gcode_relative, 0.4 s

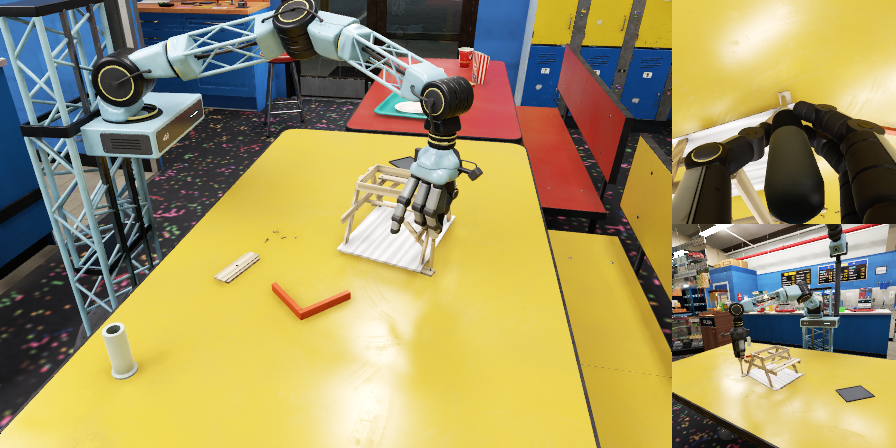R 897 -258 151, -2 -1 -100, -63 -77 2, 24, tips 0 -22 175, 30 18 177, 0 26 178, -30 95 176. Base. Camera 826 -1326 729, -12 86 -49, 99 14 -1

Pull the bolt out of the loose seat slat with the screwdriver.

G91 G1 X0.0 Y0.0 Z0.0 A0.0 B0.0 C0.0 S9.2
